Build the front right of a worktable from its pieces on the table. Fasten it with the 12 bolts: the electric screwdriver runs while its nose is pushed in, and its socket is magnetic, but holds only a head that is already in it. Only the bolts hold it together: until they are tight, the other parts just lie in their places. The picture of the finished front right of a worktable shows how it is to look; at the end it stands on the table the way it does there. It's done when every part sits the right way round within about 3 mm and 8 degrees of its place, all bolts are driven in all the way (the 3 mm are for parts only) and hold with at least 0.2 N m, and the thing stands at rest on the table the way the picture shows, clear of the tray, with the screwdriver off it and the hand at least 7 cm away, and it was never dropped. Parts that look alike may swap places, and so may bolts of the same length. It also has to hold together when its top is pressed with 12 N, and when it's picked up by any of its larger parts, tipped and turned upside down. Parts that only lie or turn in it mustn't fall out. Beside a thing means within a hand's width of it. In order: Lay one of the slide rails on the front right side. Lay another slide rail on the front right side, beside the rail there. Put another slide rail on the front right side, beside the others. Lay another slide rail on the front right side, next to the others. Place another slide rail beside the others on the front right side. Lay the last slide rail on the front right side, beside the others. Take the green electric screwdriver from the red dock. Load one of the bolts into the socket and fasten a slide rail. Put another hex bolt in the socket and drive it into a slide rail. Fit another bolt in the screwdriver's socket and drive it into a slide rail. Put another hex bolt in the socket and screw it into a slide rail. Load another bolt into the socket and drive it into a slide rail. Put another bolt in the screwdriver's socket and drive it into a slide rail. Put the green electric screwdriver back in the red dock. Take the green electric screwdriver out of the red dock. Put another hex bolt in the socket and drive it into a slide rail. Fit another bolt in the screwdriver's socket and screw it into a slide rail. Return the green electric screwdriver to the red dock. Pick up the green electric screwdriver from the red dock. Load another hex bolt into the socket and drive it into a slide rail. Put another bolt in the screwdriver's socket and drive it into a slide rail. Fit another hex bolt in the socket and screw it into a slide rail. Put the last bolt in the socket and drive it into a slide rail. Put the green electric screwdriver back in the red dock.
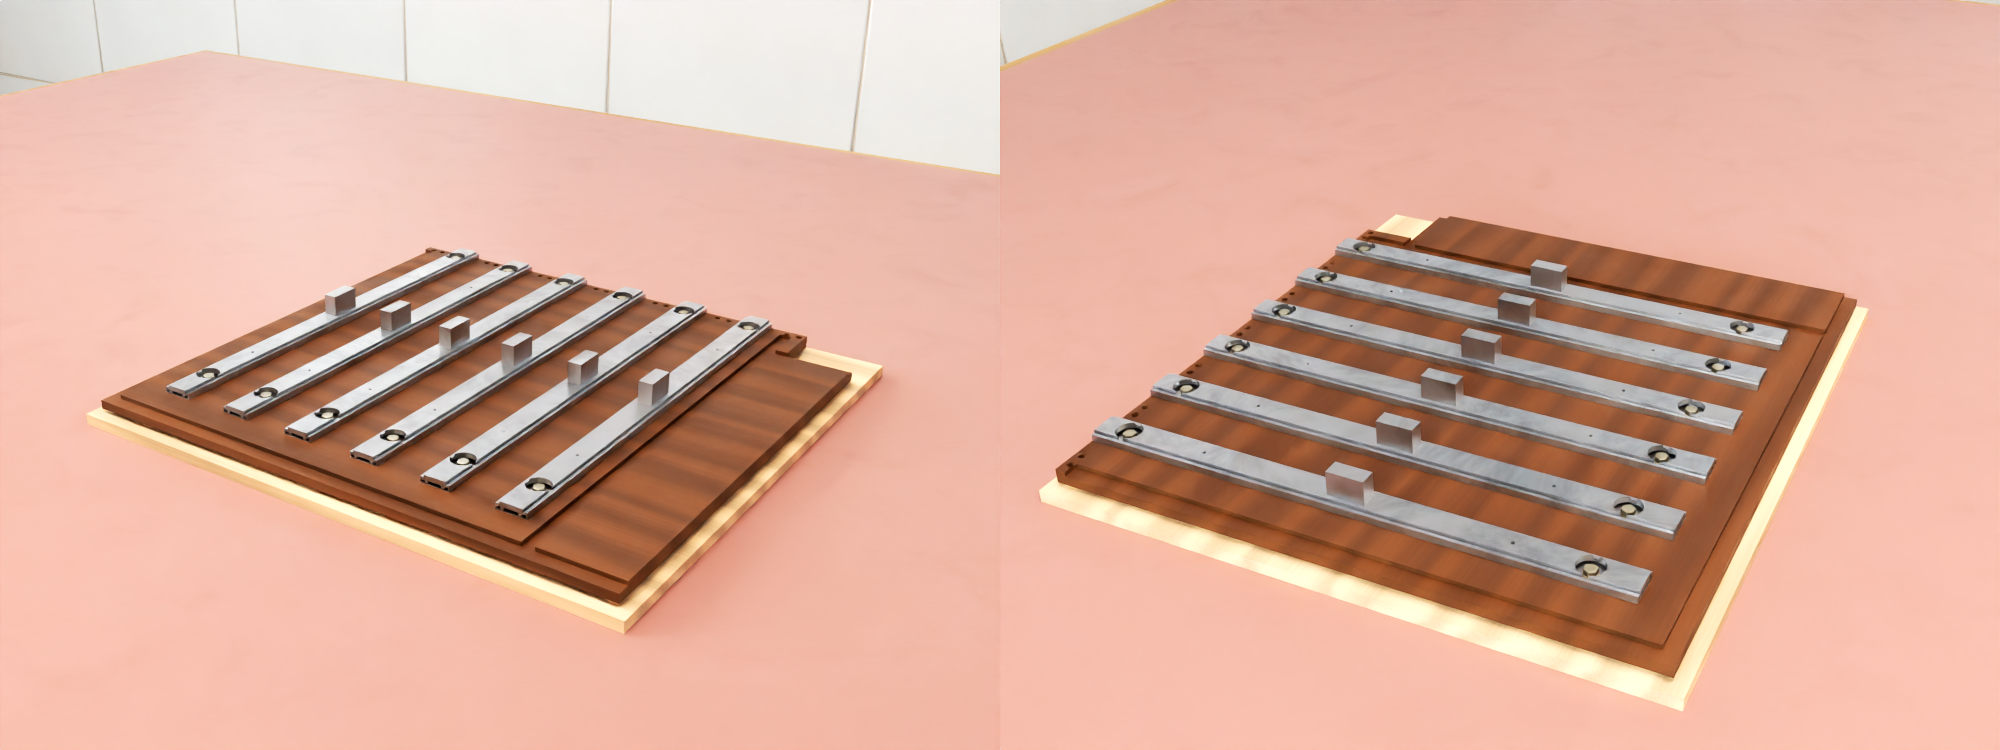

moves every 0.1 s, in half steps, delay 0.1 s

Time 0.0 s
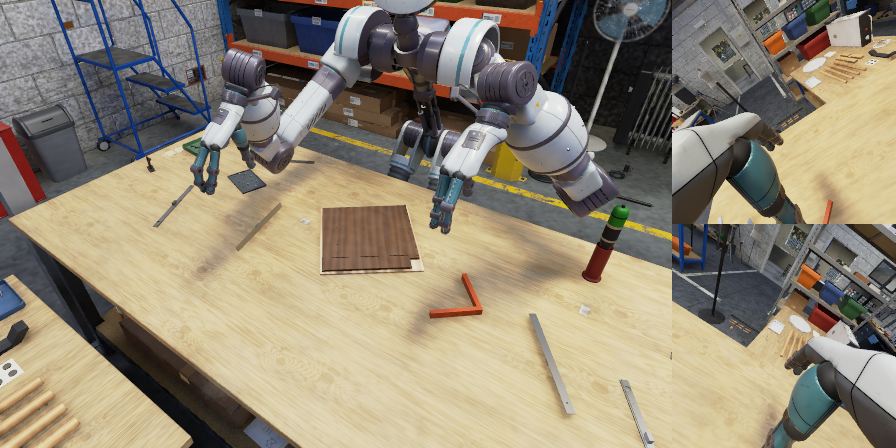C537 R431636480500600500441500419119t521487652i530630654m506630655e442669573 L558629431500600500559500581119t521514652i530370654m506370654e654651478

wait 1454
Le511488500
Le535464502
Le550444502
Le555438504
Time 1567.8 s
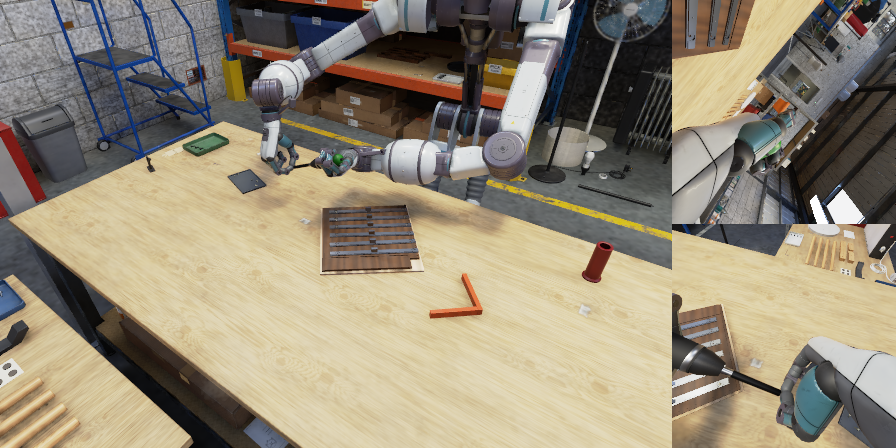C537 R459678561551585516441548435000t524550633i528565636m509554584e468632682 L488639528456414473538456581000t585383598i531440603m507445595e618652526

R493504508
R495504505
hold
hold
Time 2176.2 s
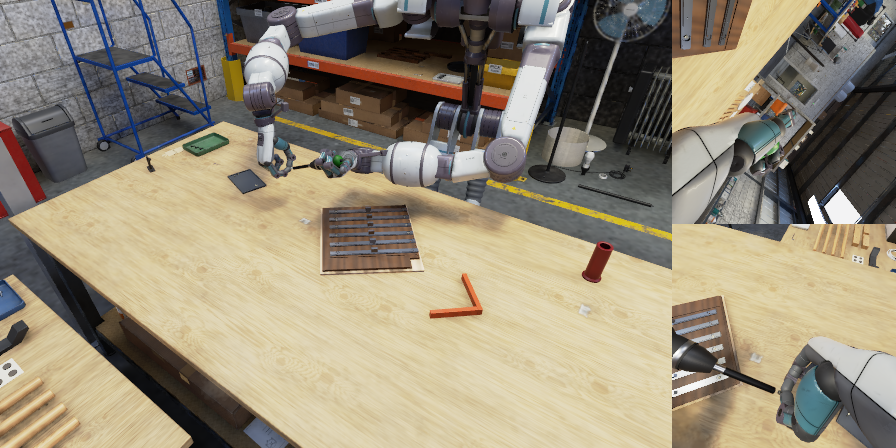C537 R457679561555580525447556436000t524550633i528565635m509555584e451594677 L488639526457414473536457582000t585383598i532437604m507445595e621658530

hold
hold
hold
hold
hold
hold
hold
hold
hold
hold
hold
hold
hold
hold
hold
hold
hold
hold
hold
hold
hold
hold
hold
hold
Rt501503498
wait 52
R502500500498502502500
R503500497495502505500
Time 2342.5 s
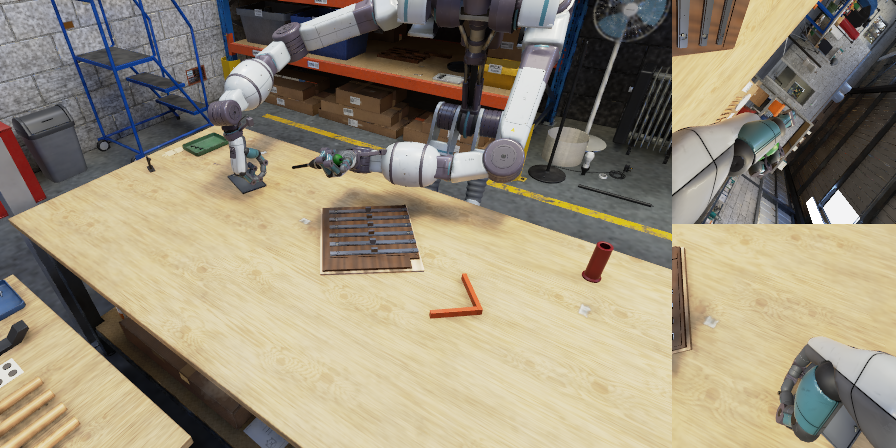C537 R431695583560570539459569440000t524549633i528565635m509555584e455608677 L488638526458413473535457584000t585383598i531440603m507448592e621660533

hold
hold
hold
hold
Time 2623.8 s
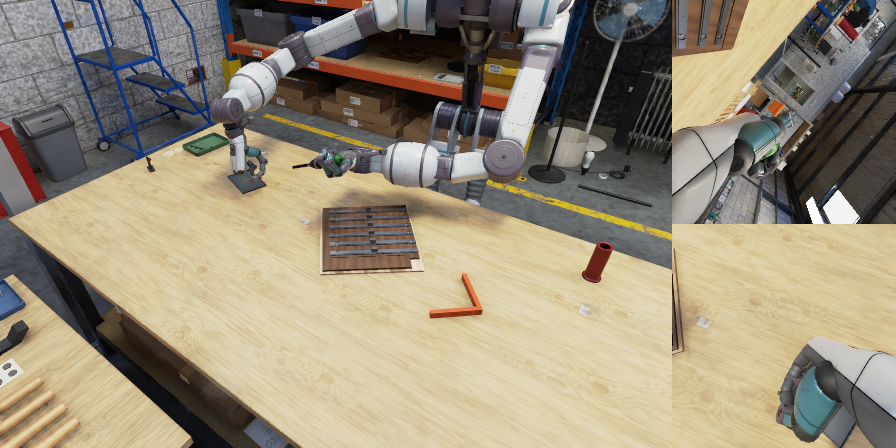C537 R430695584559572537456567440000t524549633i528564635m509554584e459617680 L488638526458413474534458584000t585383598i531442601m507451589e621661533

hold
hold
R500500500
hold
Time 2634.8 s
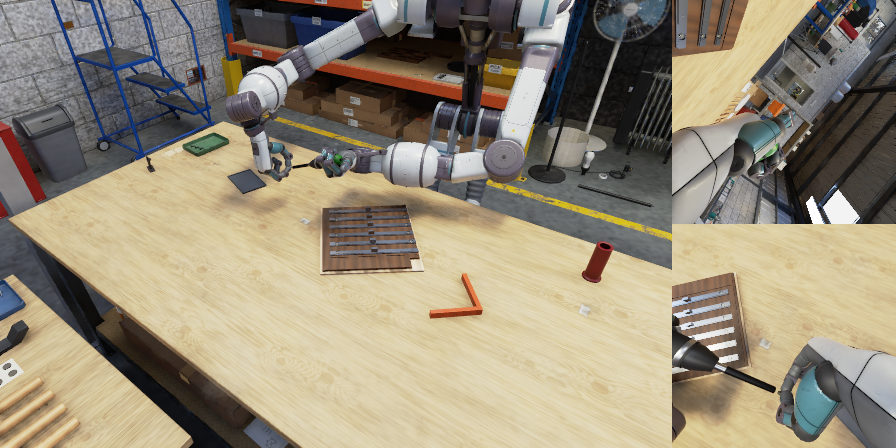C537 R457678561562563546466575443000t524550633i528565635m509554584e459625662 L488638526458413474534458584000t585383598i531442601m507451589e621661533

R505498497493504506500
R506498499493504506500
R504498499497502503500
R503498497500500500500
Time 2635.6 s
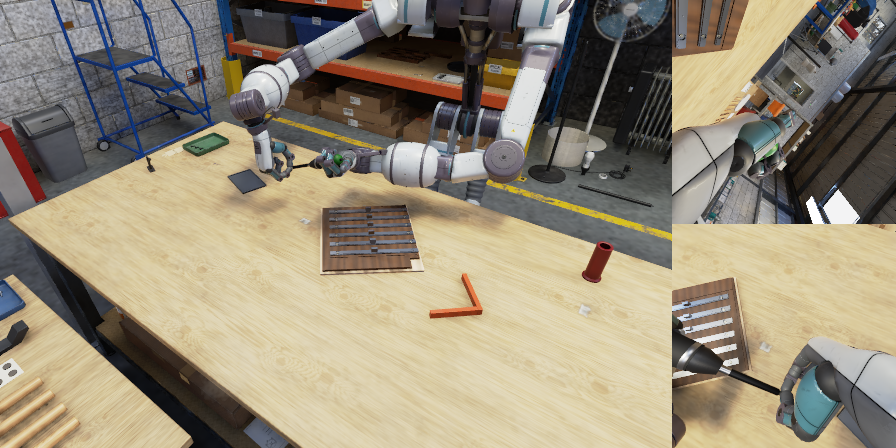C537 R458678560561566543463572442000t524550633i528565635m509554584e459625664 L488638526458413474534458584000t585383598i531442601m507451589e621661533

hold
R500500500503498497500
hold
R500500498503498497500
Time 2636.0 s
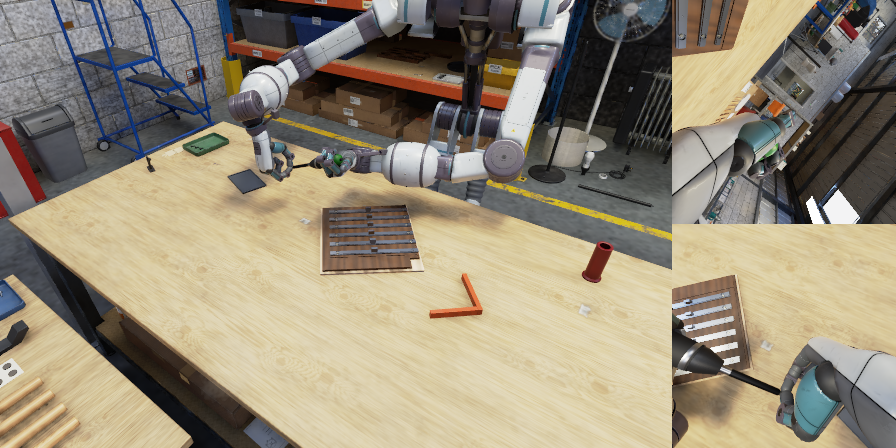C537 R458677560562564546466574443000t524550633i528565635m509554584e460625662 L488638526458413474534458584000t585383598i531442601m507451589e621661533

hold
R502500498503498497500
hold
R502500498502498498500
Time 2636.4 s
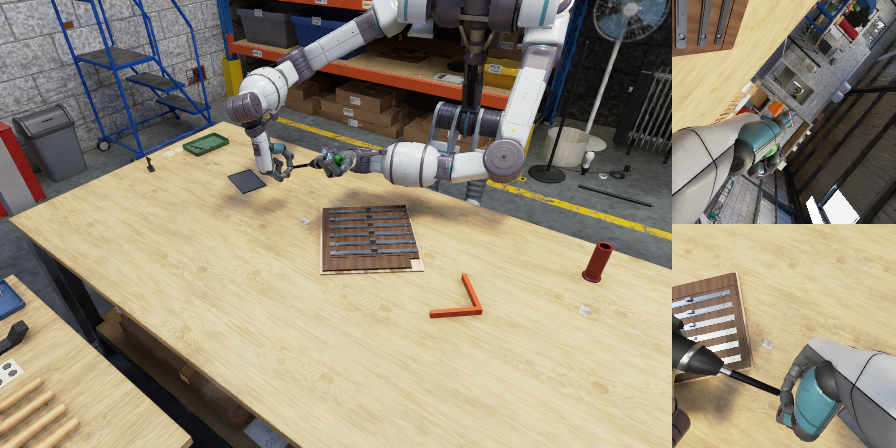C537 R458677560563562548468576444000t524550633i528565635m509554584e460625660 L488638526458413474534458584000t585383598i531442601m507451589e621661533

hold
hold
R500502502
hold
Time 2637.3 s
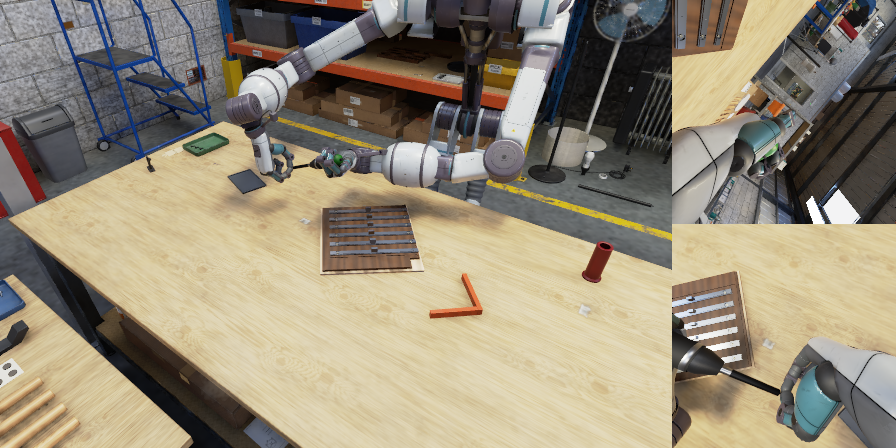C537 R459678560563561548469577444000t523550633i528564635m509554584e460626659 L488638526458413474534458584000t585383598i531442601m507451589e622661533

Lm500499495
R502498500
hold
R502500502
R499500504
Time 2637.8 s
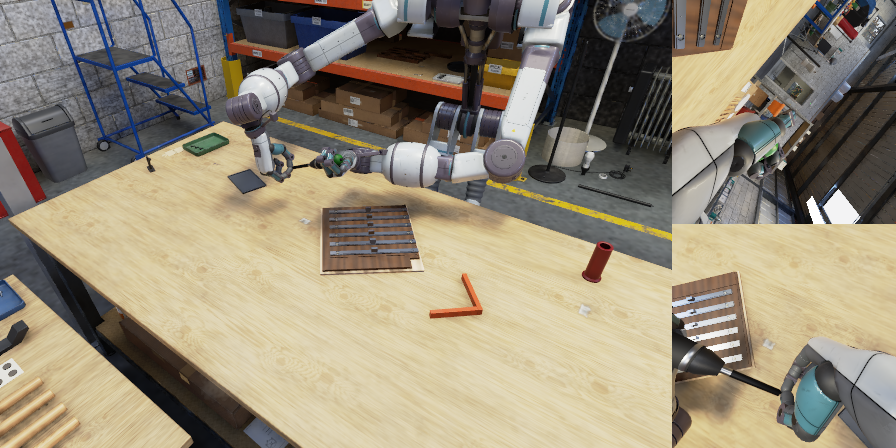C537 R459678560563561548469577444000t523550633i528564635m509554584e460626659 L488638526457413474534458584000t585383598i531442601m507451589e622661533

R495502505
R493504506
R491504506t501502499
R492504508
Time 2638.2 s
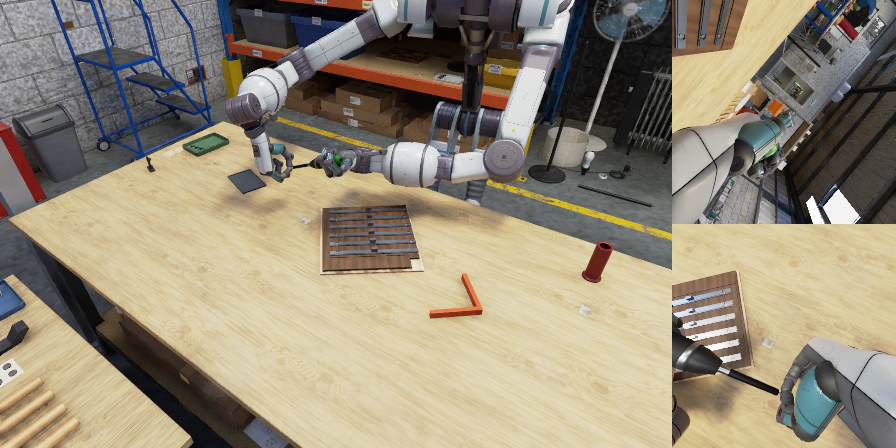C537 R458678561563561548469577444000t524550633i528564635m509554584e460626660 L488638526458413474534458584000t585383598i531442601m507451589e621661533

R495504505
R498502502
hold
hold
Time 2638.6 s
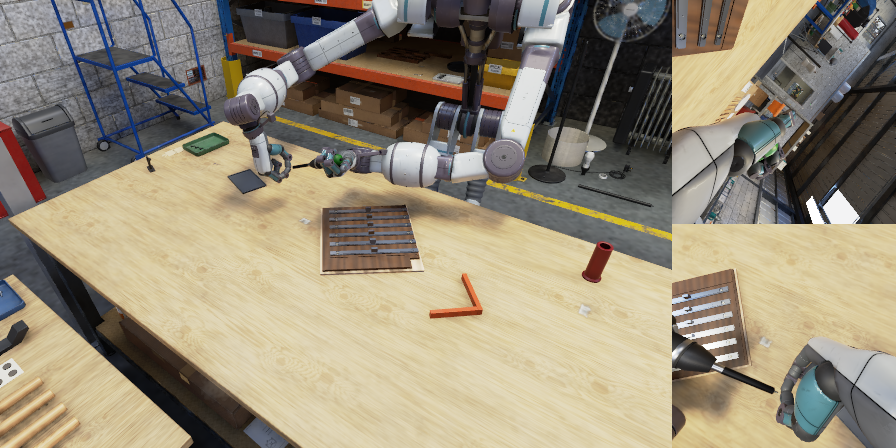C537 R457679562563561548469577444000t524550633i528564635m509554584e460626660 L488638526458413474534458584000t585383598i531442601m507451589e621661533

hold
hold
hold
hold
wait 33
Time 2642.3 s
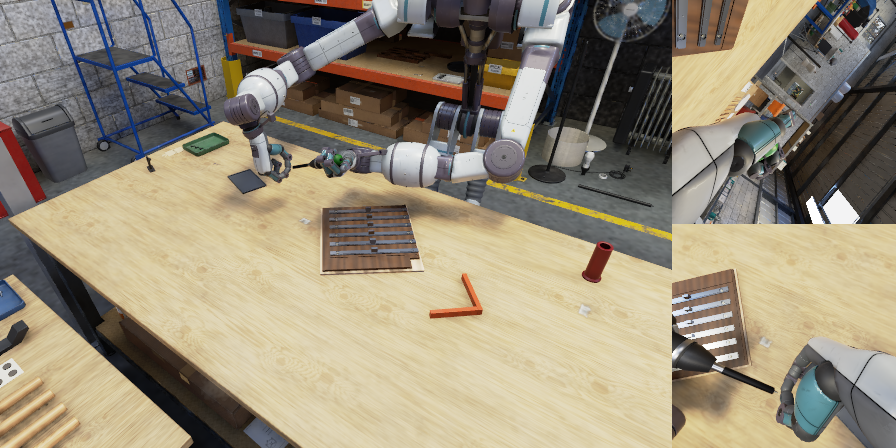C537 R457679562563561548469577444000t524550633i528564635m509554584e460625660 L488638526458413474534458584000t585383598i531442601m507451589e621661533

hold
hold
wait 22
R500504500i500499500 L505498497500500498500
R498510500498496502500t500499499i499503500m500500503 L518498490494502493500
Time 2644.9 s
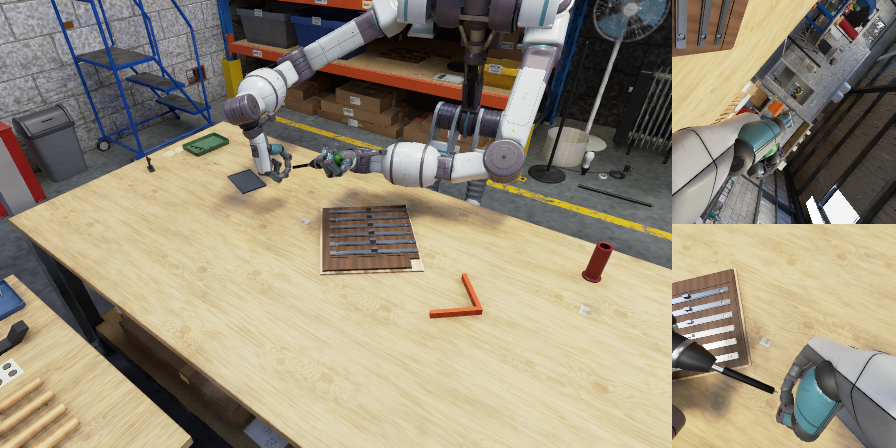C537 R457679562563561548469577444000t524550633i528564635m509554584e460625660 L488638526458413474534458584000t585383598i531442601m507451589e621661533

R510514488493492506500t500495500i499508501m500498505e500500500 L531500483487504488500
R533514464484486510500t500493501i499509501m500498506 L541504474482504484500
R553514443478482513500t500494501 L548506469479504480500
R567514432476478513500m499502504 L555506463476506477500e582464437
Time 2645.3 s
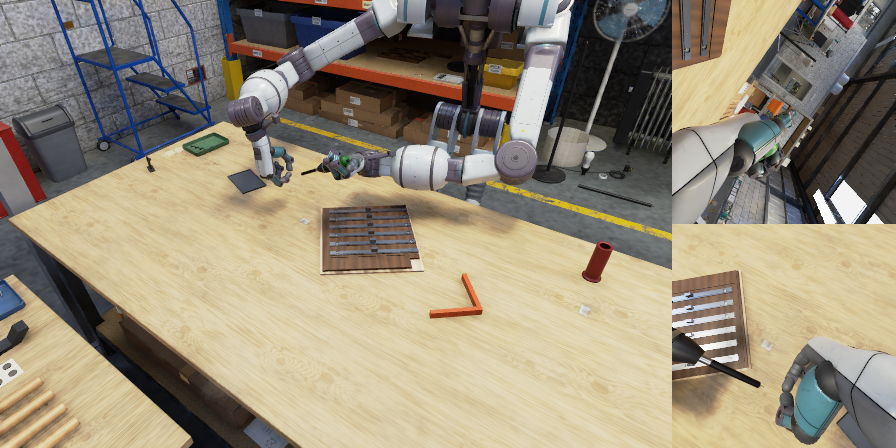C537 R459682558557566548469572438000t524546633i527570635m509553589e460626660 L493639523450415482533462587000t585383598i531442601m507451589e630659526

R570514427474476514500 L559502460474508475500
R572516427472476514500 L558498458472506475500
R570518429472478514500 L557500461472506474500e587444440
R568516430472478514500 L555500463472508474500
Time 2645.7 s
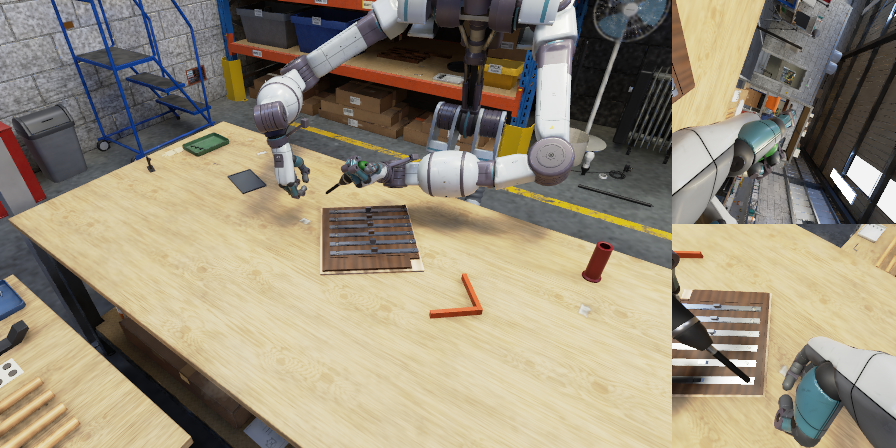C537 R473685542542580543475556421000t524543633i527573636m508554592e463633654 L505640516435424499531473591000t585383598i531442601m507451589e649650514

R566514430472476514500 L558498465472508474500
R569518433472476514500 L560502464472508474500e585434457
R570522435472476514500 L560502464474506473500
R571522433472476514500 L560502464472506474500
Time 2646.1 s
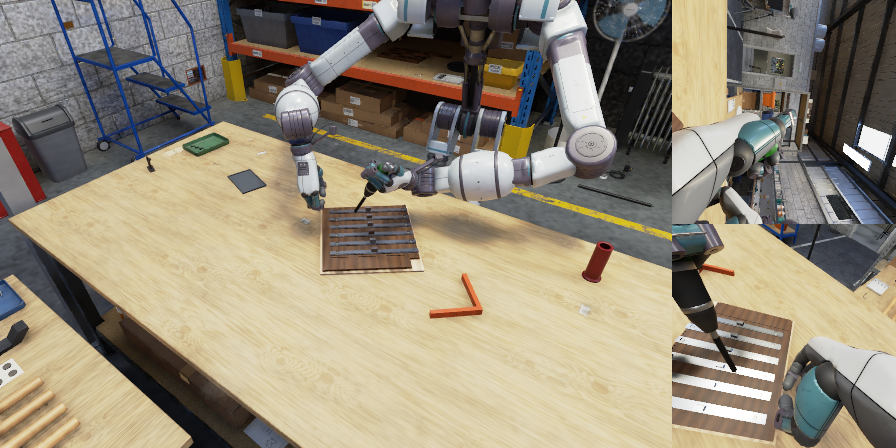C537 R486689527526591533485537408001t524543633i527573636m508554593e468639647 L517642509422439517531486594000t585383598i531442601m507451589e667638503

R571520431470478515500 L558500465472508474500e577426471
R567520432470478515500 L557500461472508474500
R563520435472478514500 L555504461474508475500
R556520440476480513500 L552514466474506475500e561438489
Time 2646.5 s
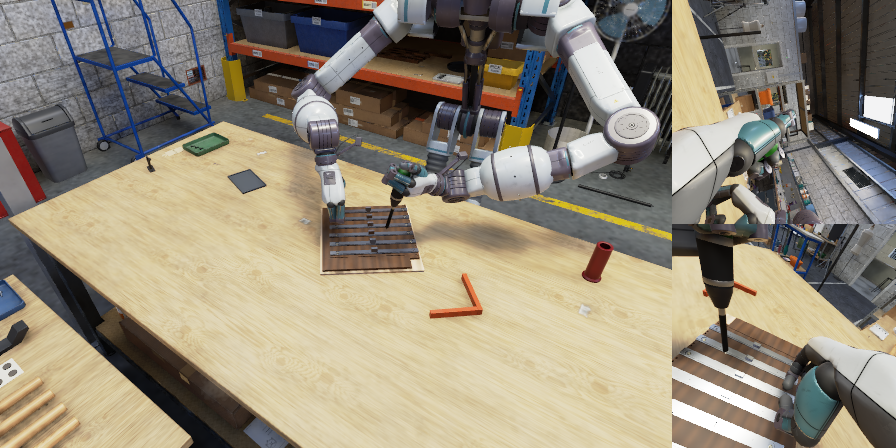C537 R501694512511598517499517401001t524543633i527573636m508554593e474647640 L529643502414460530534498594000t585383598i531442601m507451589e684623497

R548518450480482511500 L539522475479504480500
R540512458481484508500 L520528487490504490500
R529512473487490507500 L503530497497502495500
R513504487493496504500 L498514500
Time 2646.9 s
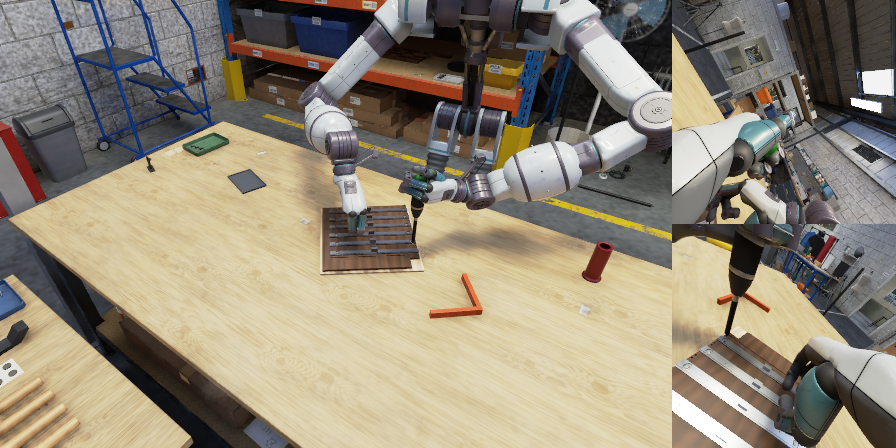C537 R511698500502600503512503401001t524543633i527573636m508554593e479651634 L537649497411475538537506593000t585383598i531442601m507451589e693615496

L498500500498500498500
hold
hold
hold
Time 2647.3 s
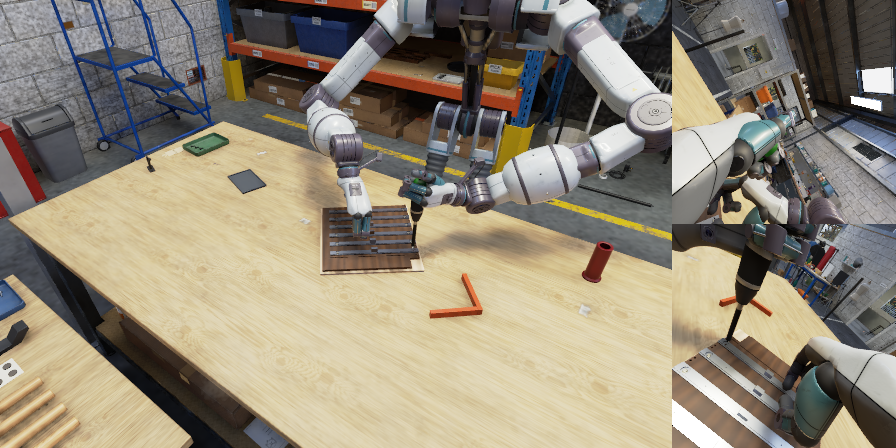C537 R513698498500600500513500401001t524543633i527573636m508554593e481653634 L537651497411476538537507592000t585383598i531442601m507451589e692616496

hold
L500498500
R500500500
hold
R500500500
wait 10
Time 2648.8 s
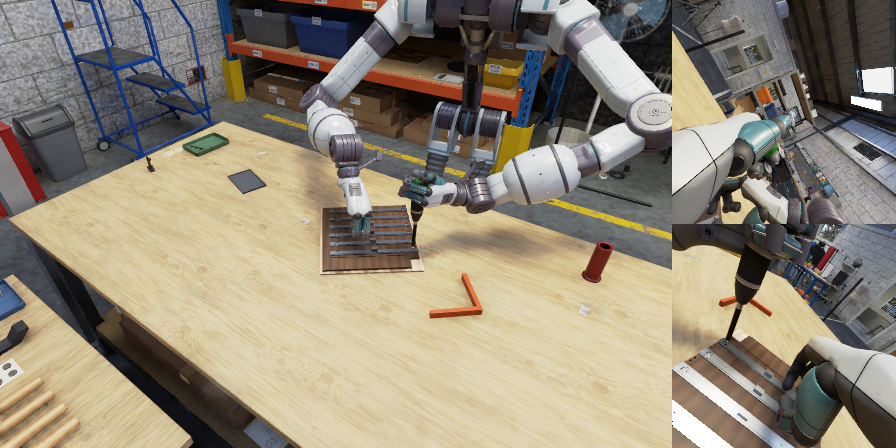C537 R513698498500600500513500401001t524543633i527573636m508554593e481653634 L537650497411476538537506593000t585383598i531442601m507451589e692616496

hold
hold
hold
hold
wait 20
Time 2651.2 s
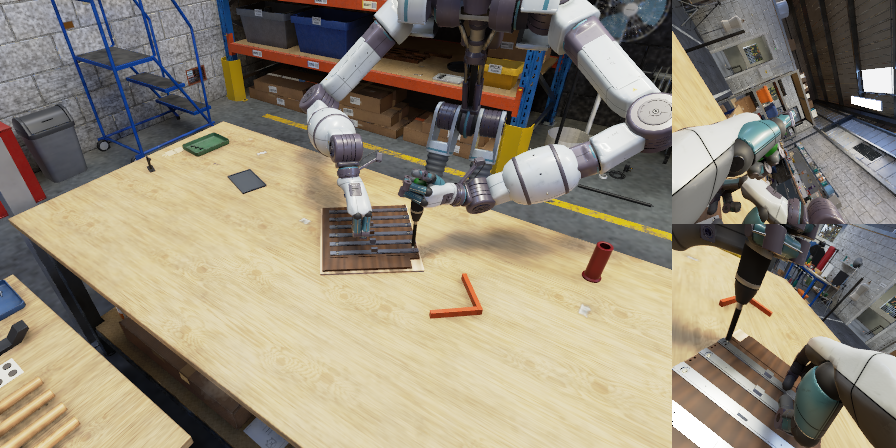C537 R513698498500600500513500401001t524543633i527573636m508554593e481653634 L537650497411476538537506593000t585383598i531442601m507451589e692616496

hold
hold
hold
hold
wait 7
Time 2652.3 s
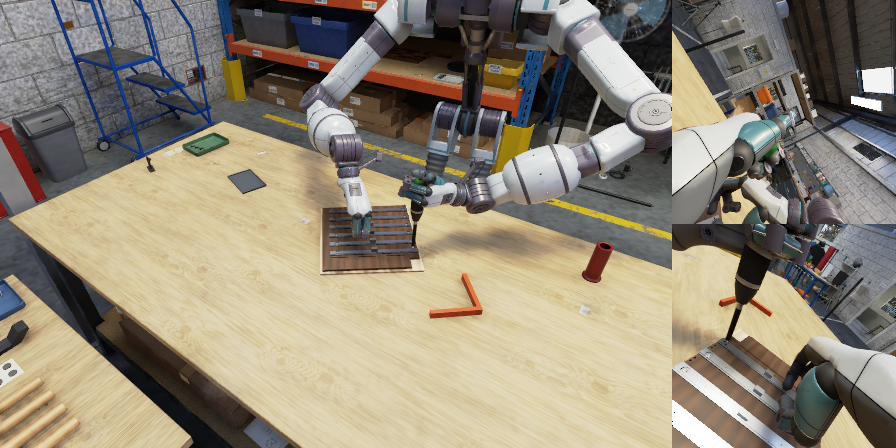C537 R513698498500600500513500401001t524543633i527573636m508554593e481653634 L537650497411476538537506593000t585383598i531442601m507451589e692616496

hold
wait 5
L500500502498500498500
L503502503496500499500
L503506505496500499500
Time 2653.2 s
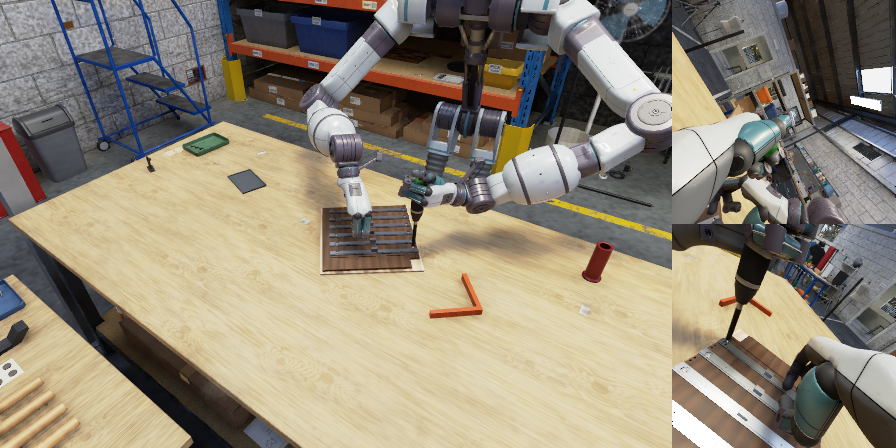C537 R513698498500600500513500401001t524543633i527573636m508554593e481653634 L537651497411476538537507592000t585383598i531442601m507451589e692616496

L503506503
L501506504498502498500
L501504504
L501504504500504498500
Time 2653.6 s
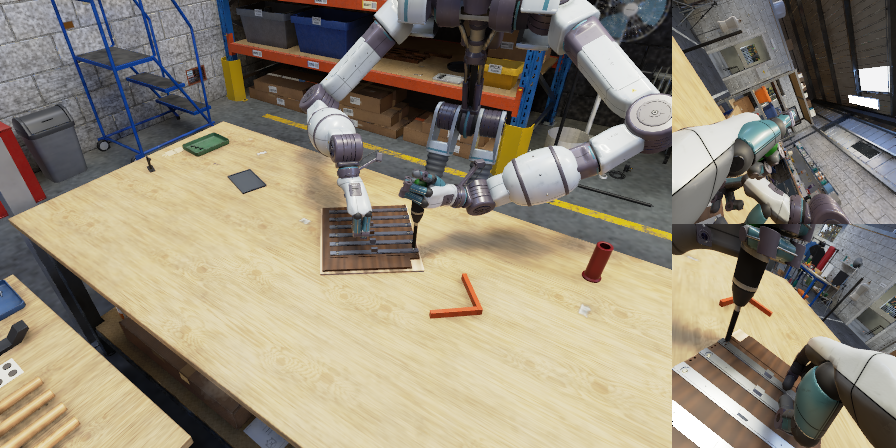C537 R513698498500600500513500401001t524543633i527573636m508554593e481653634 L537652498411477539538509592000t585383598i531442601m507451589e692617497

L502502502500504498500
L502500502498504498500
L502502502498506498500
L502502502500506498500
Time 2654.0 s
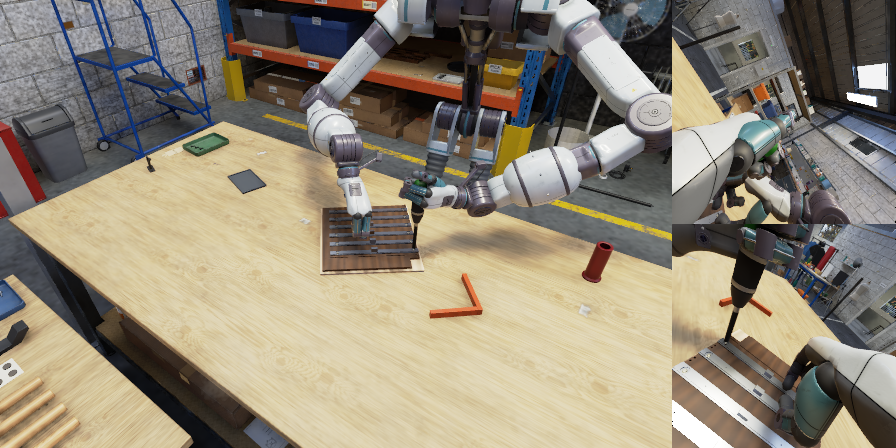C537 R513698498500600500513500401001t524543633i527573636m508554593e481653634 L538653499412477542541509591000t585383598i531442601m507451589e692616496

L500502502500504498500
L500500502500504498500
L500500502498506498500
L500500502498506498500
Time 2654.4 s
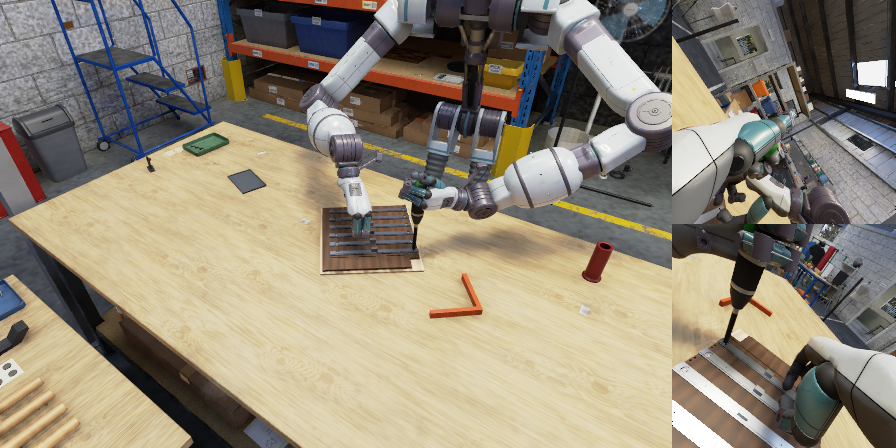C537 R513698498500600500513500401001t524543633i527573636m508554593e481653634 L538653499414477545544508589000t585383598i531442601m507451589e692615496

L500504502500504498500
L502504502500504498500
L502500502498504498500
L500498502498504498500
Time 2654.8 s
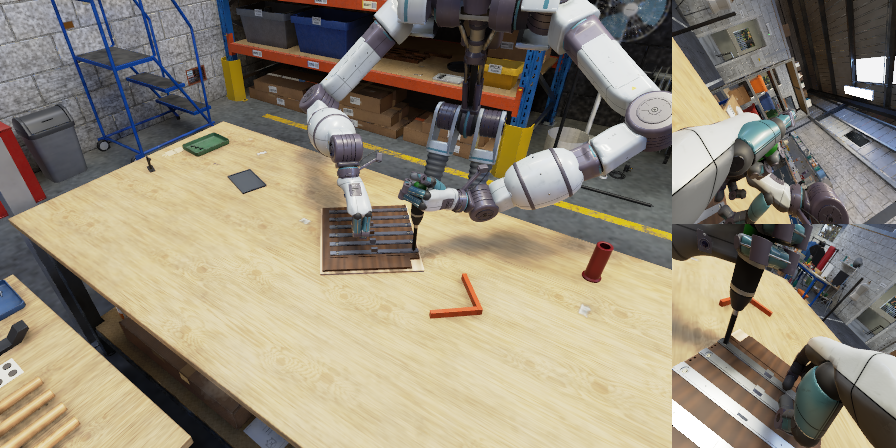C537 R513698498500600500513500401001t524543633i527573636m508554593e481653634 L539654500415478548547508588000t585383598i531442601m507451589e691614495

hold
L498500500
hold
L500498500500500500500
hold
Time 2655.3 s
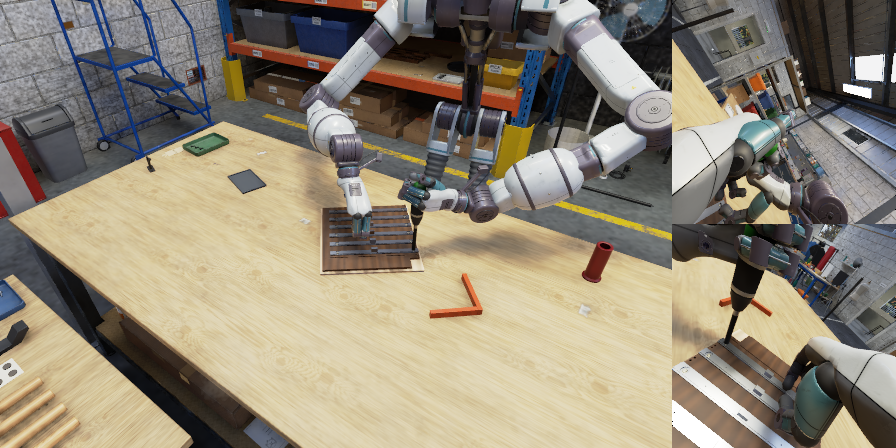C537 R513698498500600500513500401001t524543633i527573636m508554593e481653634 L538655500416478549548509587000t585383598i531442601m507451589e691614495

hold
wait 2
Le495494497
L500500502
L498502502
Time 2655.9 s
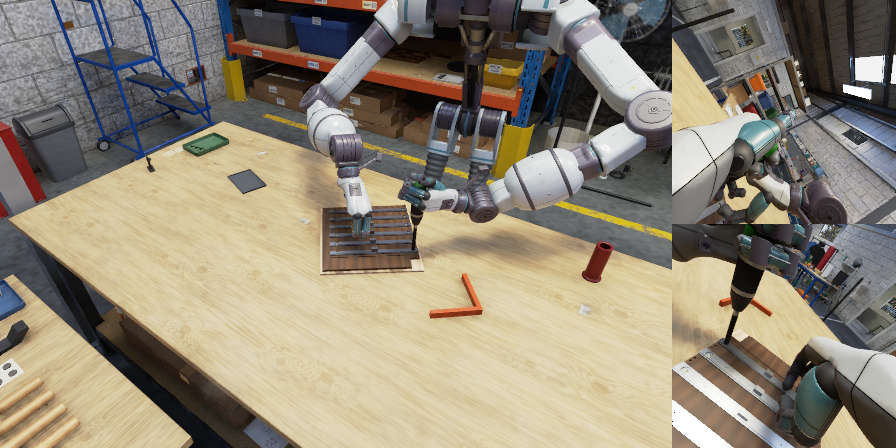C537 R513698498500600500513500401001t524543633i527573636m508554593e481653634 L538654500416477549548509587000t585383598i531442601m507451589e690614495

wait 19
L500500500
hold
hold
hold
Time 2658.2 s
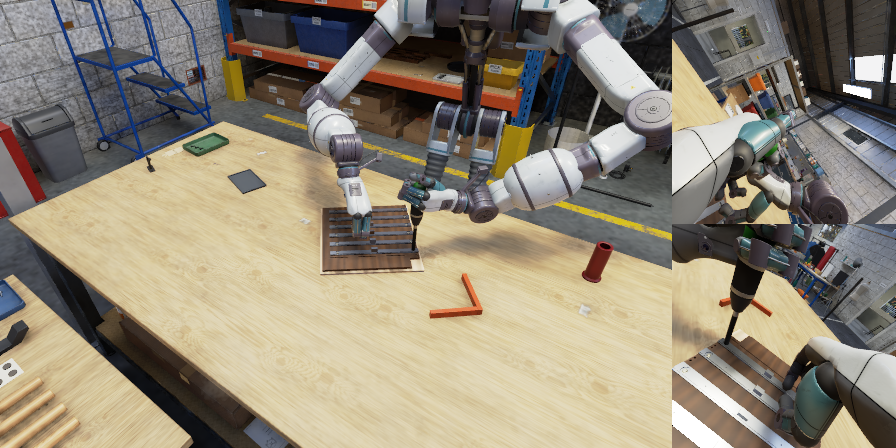C537 R513698498500600500513500401001t524543633i527573636m508554593e481652634 L538655500416478549548509587000t585383598i531442601m507451589e690614495

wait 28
L500502500
L500504500
L502506500
L502508500
L500508500
L500508500
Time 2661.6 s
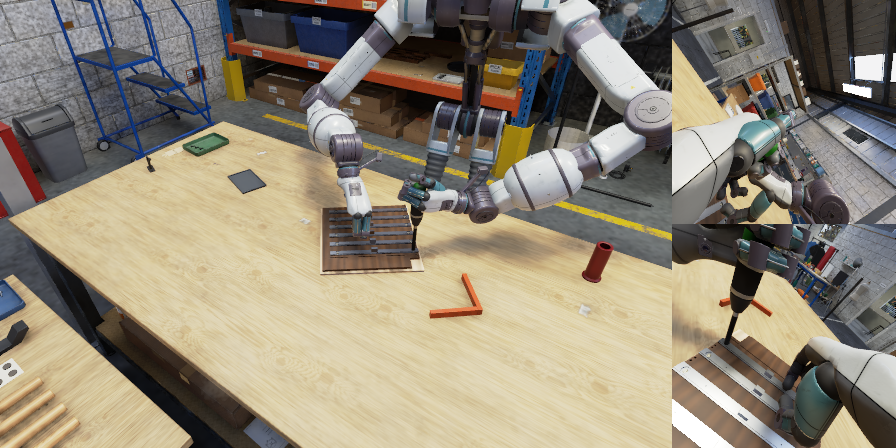C537 R513698498500600500513500401001t524543633i527573636m508554593e481652634 L538656500416478549548509587000t585383598i531442601m507451589e690614495

hold
hold
hold
hold
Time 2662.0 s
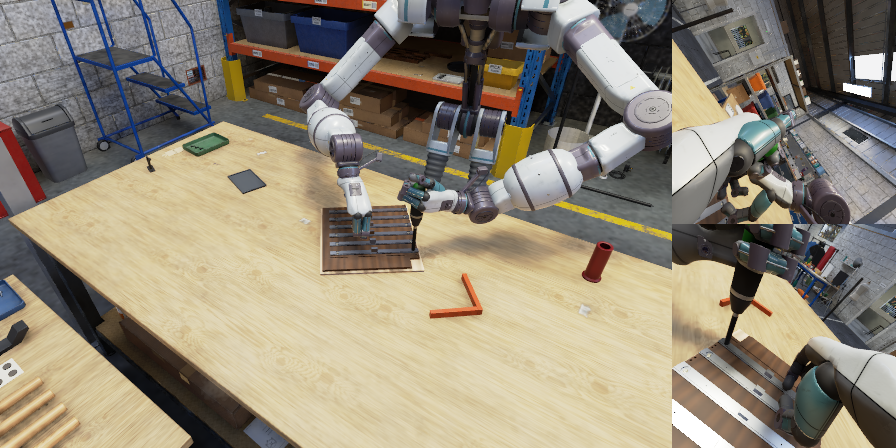C537 R513698498500600500513500401001t524543633i527573636m508554593e481652634 L538656500416479549548509587000t585383598i531442601m507451589e690614495

hold
hold
L500506500
hold
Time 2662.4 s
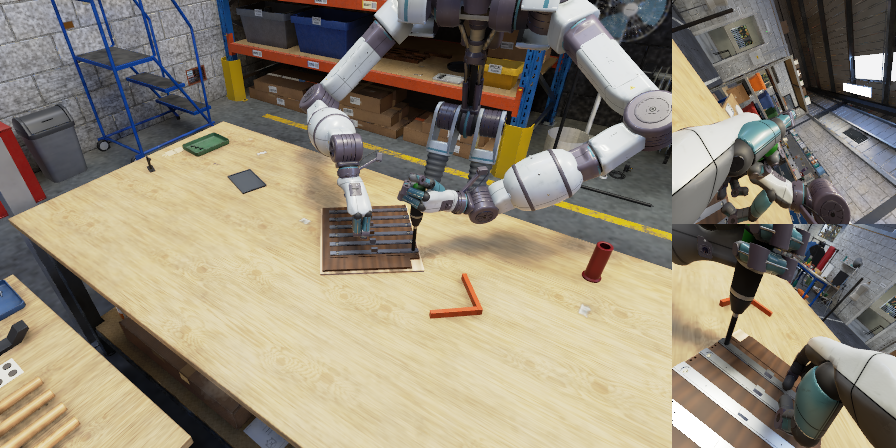C537 R513698498500600500513500401001t524543633i527573636m508554593e481653634 L538656500416478549548509587000t585383598i531442601m507451589e690614495

hold
L502502498
L502500498
L502498498
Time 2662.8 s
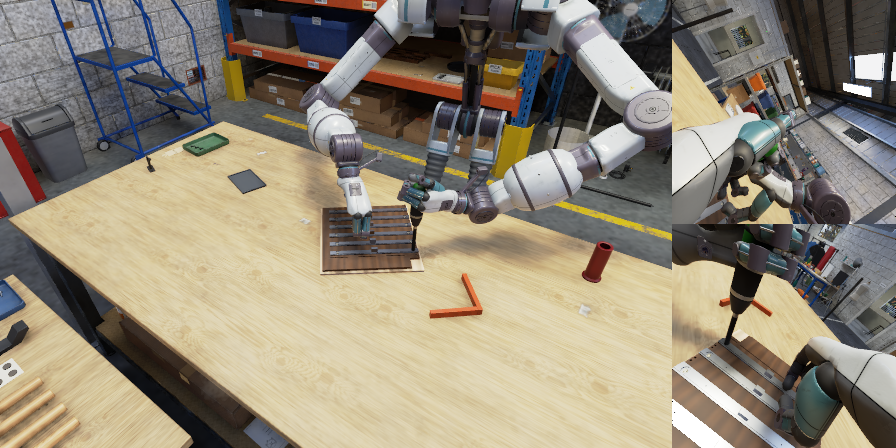C537 R513698498500600500513500401001t524543633i527573636m508554593e481653634 L538656500416479549548509587000t585383598i531442601m507451589e690614495

hold
hold
hold
hold
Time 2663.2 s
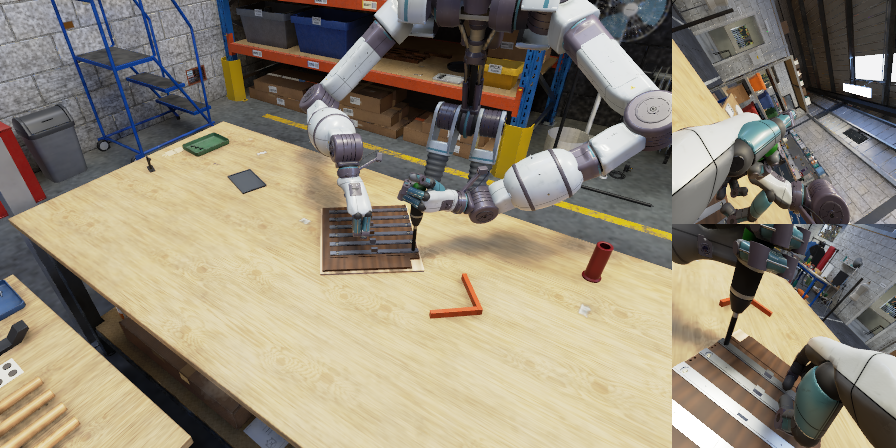C537 R513698498500600500513500401001t524543633i527573636m508554593e481652634 L538655500416478549548509587000t585383598i531442601m507451589e690614495

hold
hold
hold
hold
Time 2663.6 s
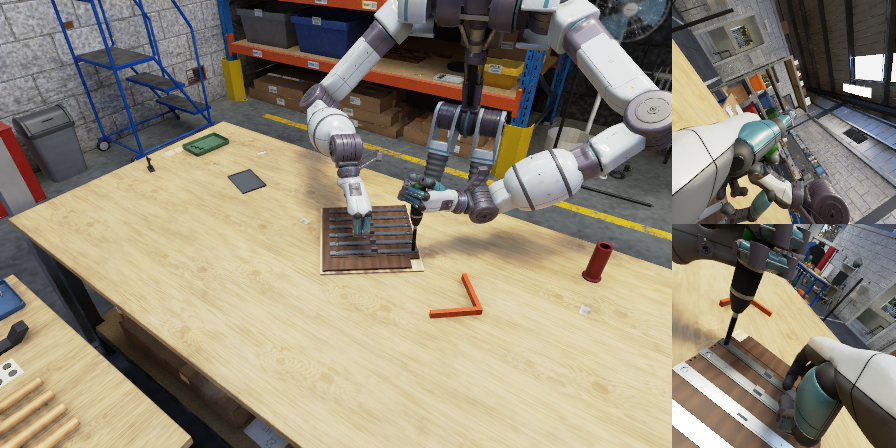C537 R513698498500600500513500401001t524543633i527573636m508554593e481652634 L538655500416478549548509587000t585383598i531442601m507451589e690614495

hold
hold
hold
hold
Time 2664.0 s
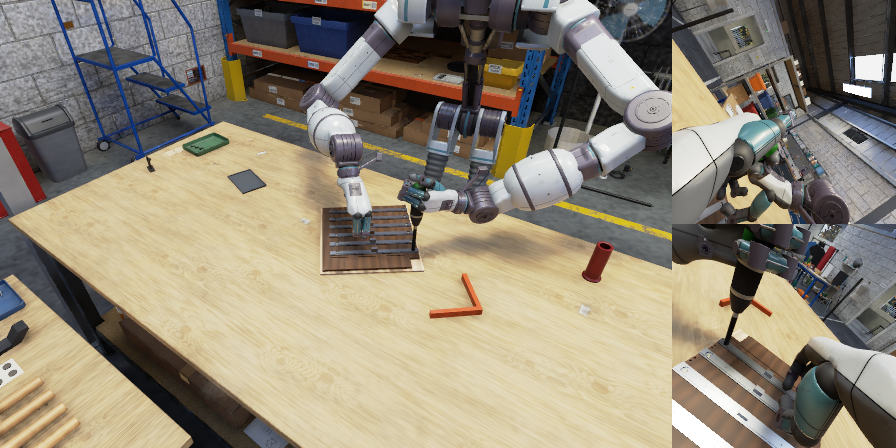C537 R513698498500600500513500401001t524543633i527573636m508554593e481652634 L538655500416478549548509587000t585383598i531442601m507451589e690614495

hold
hold
hold
hold
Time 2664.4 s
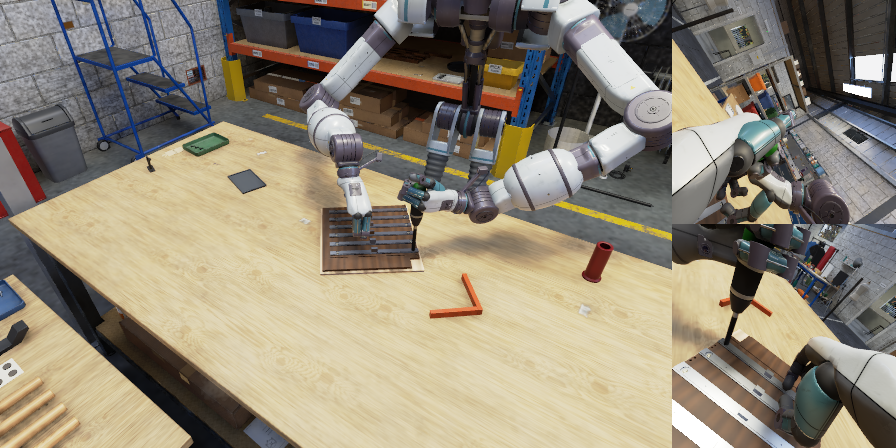C537 R513698498500600500513500401001t524543633i527573636m508554593e481652634 L538655500416478549548509587000t585383598i531442601m507451589e690614495

L500502498
L500504498
L500506498
L498508500
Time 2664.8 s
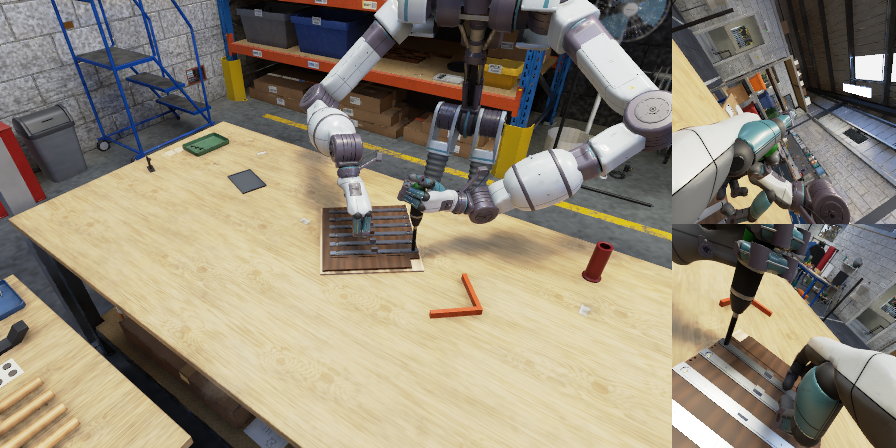C537 R513698498500600500513500401001t524543633i527573636m508554593e481652634 L538656500416478549548509587000t585383598i531442601m507451589e690614495

L498508500
hold
hold
L502506500
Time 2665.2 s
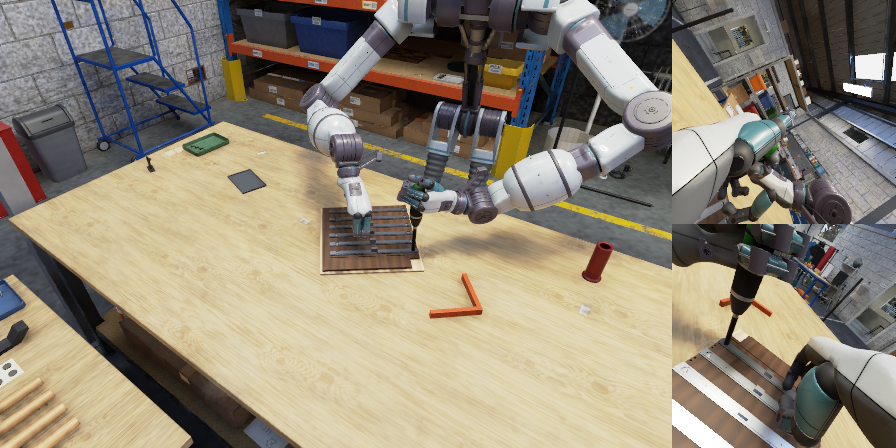C537 R513698498500600500513500401001t524543633i527573636m508554593e481652634 L538656500416479549548509587000t585383598i531442601m507451589e689614495

hold
L502504500
L502504500
L502504500
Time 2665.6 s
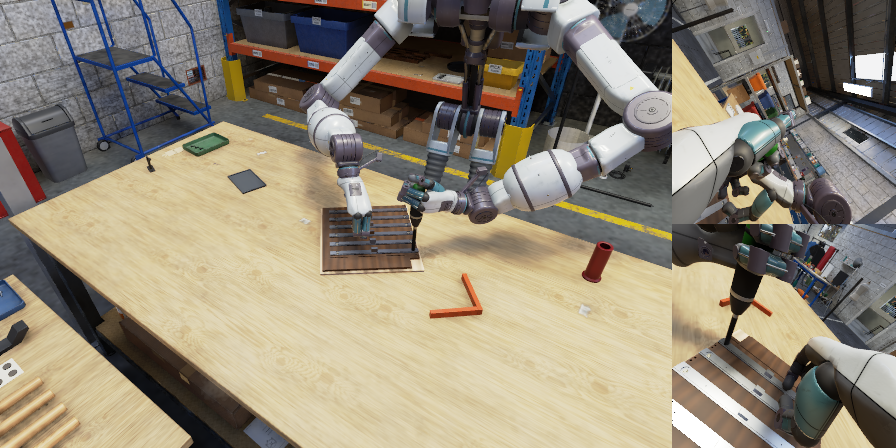C537 R513698498500600500513500401001t524543633i527573636m508554593e481652634 L538656500416479549548509587000t585383598i531442601m507451589e690614495

hold
hold
hold
L502506500
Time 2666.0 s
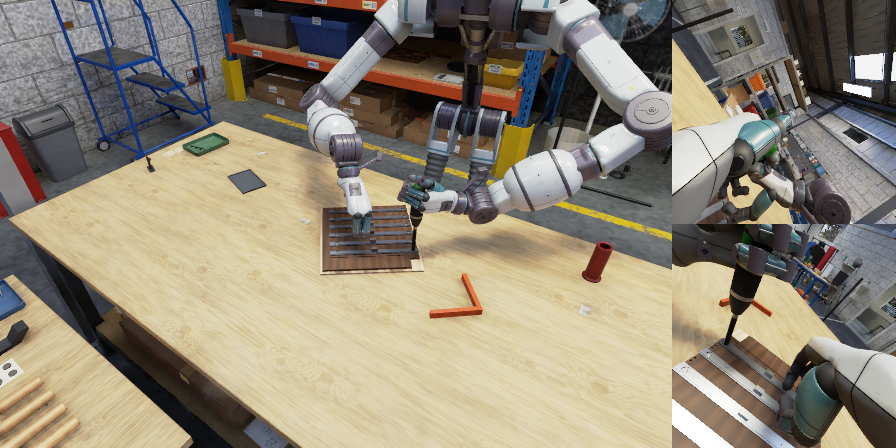C537 R513698498500600500513500401001t524543633i527573636m508554593e481652634 L538656500416479549548509587000t585383598i531442601m507451589e690614495

hold
hold
hold
hold
